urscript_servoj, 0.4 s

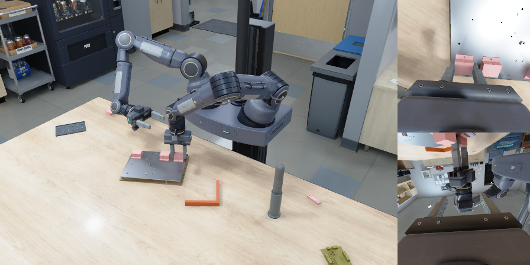R joints 64 56 29 105 28 75 -146, 351 -198 167, 0 100 0, -100 0 0, 79. L joints -12 71 34 103 -72 53 -57, 351 -70 41, -1 1 -100, 48 -88 -1, 40. Torso joints 536. Base. Camera 1331 799 1007, -66 -51 -54, -60 80 -2
servoj([1.1184, 0.9788, 0.5051, 1.8274, 0.4881, 1.3079, -2.5560]) # right
rq_move(71) # right
servoj([-0.2062, 1.2384, 0.5924, 1.8046, -1.2586, 0.9311, -0.9891]) # left
rq_move(163) # left
set_torso([0.536])
set_base([0.000, 0.000, 0.0000])

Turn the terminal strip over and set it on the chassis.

servoj([1.1188, 0.9780, 0.5052, 1.8289, 0.4881, 1.3072, -2.5566]) # right
servoj([-0.2065, 1.2392, 0.5917, 1.8024, -1.2607, 0.9286, -0.9879]) # left
rq_move(128) # left
